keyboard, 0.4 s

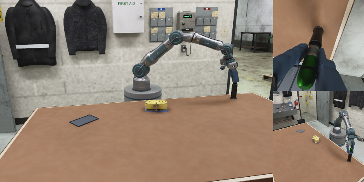R 735 409 1633, 33 94 -1, 4 -1 100, 30. Base. Camera 550, -1 28 96, 100 2 0

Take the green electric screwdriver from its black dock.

> a2 r49 s2 x29
